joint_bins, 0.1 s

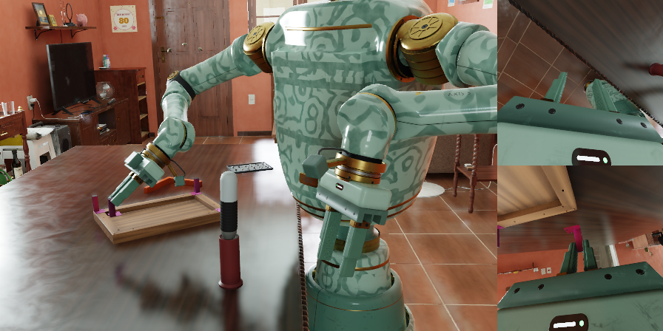R joints 48 67 -77 126 23 -76 109, 481 -306 109, 76 -9 -64, 11 99 -1, 12. L joints 57 78 -62 129 93 -87 62, 403 329 162, 25 -7 -97, -26 -97 0, 50. Torso joints 322. Base. Camera 893 802 483, -57 -78 -26, -81 59 -3

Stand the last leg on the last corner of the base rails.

127 128 127 126 125 130 129 0 128 128 128 128 128 128 128 115 128 128 128 128
